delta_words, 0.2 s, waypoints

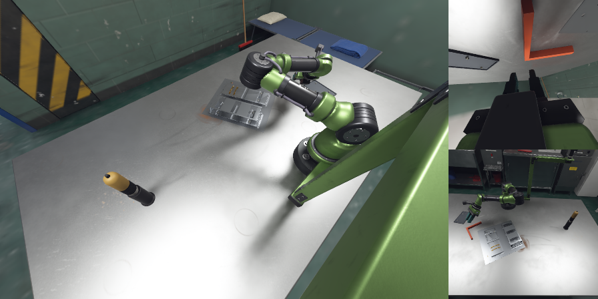R 374 453 707, 8 68 73, -99 0 11, 26. Camera 531, 0 85 52, 100 0 0

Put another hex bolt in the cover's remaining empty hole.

R right 50 down 10 away 18 tipaway 7 cw 8 tipright 1
